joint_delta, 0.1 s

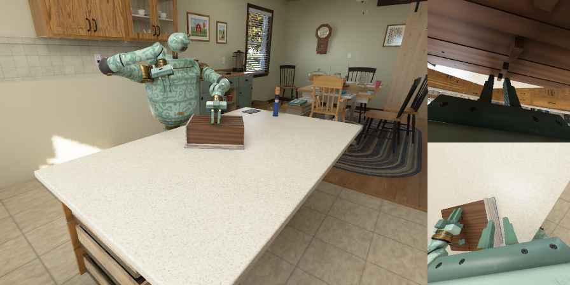R joints 122 59 -86 117 -127 113 61, 512 -266 1056, 37 0 -93, -60 -77 -24, 20. L joints 92 -2 -81 49 80 -53 -152, 727 -94 894, 54 -46 -71, 64 77 0, 21. Torso joints 229. Base. Camera 1722 -826 1240, -76 55 -35, 59 81 0

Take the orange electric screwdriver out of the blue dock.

L513507507513512477520500 B500500500
